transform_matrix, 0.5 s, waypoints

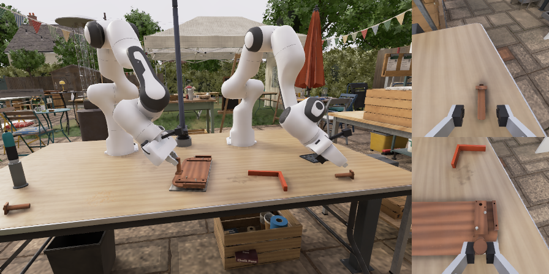R 543 -48 101, 18 68 -71, 97 -25 0, 14. L 603 578 70, 24 73 -65, 95 -31 0, 44. Camera 1301 -38 380, -96 13 -25, 14 99 -3
right matrix: 0.179 0.968 0.176 0.543 0.687 -0.251 0.682 -0.048 0.705 -0.002 -0.710 0.101; gripper: 0.014
left matrix: 0.201 0.950 0.238 0.603 0.613 -0.312 0.726 0.578 0.764 0.000 -0.645 0.070; gripper: 0.044

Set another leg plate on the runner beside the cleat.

right matrix: 0.199 0.970 0.142 0.546 0.774 -0.244 0.585 -0.042 0.602 -0.007 -0.799 0.090; gripper: 0.000
left matrix: 0.201 0.950 0.238 0.603 0.614 -0.311 0.725 0.578 0.763 0.001 -0.646 0.070
